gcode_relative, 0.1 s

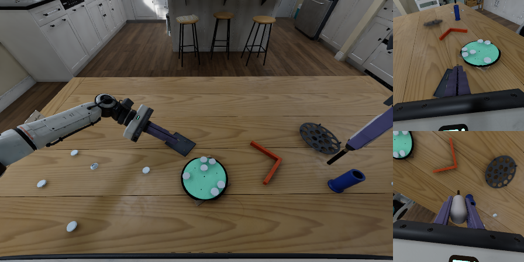R 363 -398 250, 0 -1 -100, 46 -89 1, 33. L 488 84 77, -16 -83 -53, -98 20 -2, 2. Base. Head 0 50. Camera 147 0 539, 64 0 -77, 0 -100 0

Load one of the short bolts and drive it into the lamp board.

T1 G91 G1 X5.8 Y20.8 Z-0.5 A0.2 B0.1 C5.3 S0.0
T2 G91 G1 X-5.0 Y6.0 Z2.4 A-5.6 B1.2 C0.1 S0.5
